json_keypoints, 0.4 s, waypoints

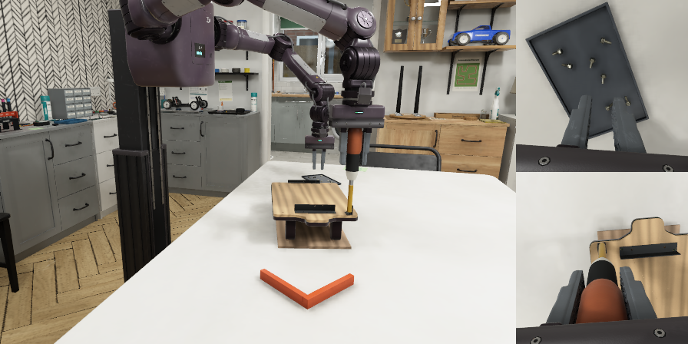R 614 -265 218, 0 -1 -100, -96 -27 0, 35. L 469 324 57, 0 0 -100, -99 -15 0, 20. Base. Camera 633 -1108 395, -27 93 -25, 96 28 1
{"right": {"points": [613.5, -263.4, 337.7, 640.0, -257.5, 217.7, 587.4, -272.0, 217.8]}, "left": {"points": [469.4, 324.0, 177.3, 449.7, 320.7, 57.4, 488.9, 326.5, 57.3]}, "base": [0.0, 0.0, 0.000]}

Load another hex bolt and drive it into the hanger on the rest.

{"right": {"points": [613.2, -263.4, 335.8, 623.3, -262.1, 215.8, 603.5, -267.5, 215.8]}, "left": {"points": [469.2, 324.1, 177.4, 449.5, 320.7, 57.5, 488.7, 326.6, 57.4]}, "base": [0.0, -0.1, 0.000]}
